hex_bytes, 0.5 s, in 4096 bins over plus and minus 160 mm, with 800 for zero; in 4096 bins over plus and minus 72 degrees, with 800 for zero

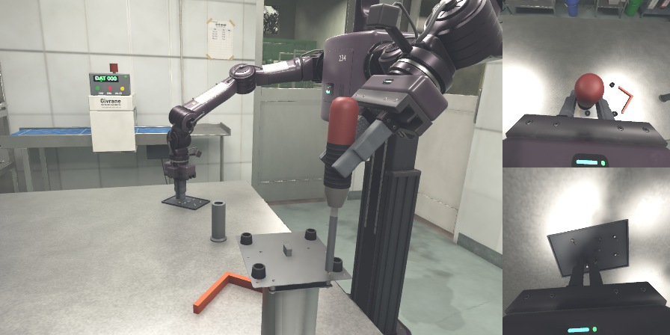R -244 419 1164, 0 100 -1, 85 -1 -53, 9. L 108 95 407, -66 74 -10, -16 -1 99, 34. Base. Camera 447, 1 25 97, 100 -3 0

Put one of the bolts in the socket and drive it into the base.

800800800800800800E957E380181C800800800FF0800800800
